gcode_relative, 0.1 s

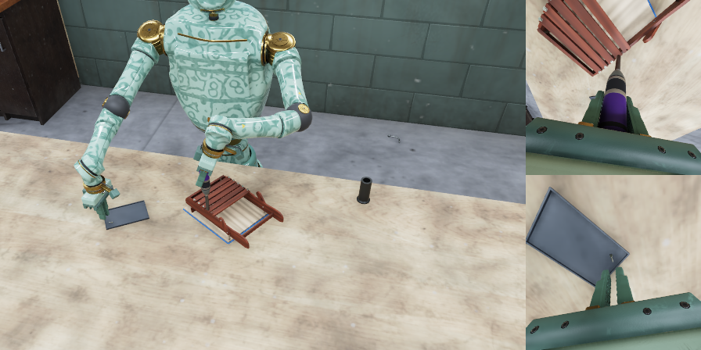R 624 -261 39, 0 0 -100, 100 -6 0, 10. L 557 81 206, 3 -35 -93, 100 8 1, 32. Base. Camera 1659 533 1214, -74 -17 -65, -22 98 0

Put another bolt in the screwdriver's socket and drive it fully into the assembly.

T2 G91 G1 X-0.4 Y-0.5 Z0.2 A0.0 B0.0 C0.0 S0.5
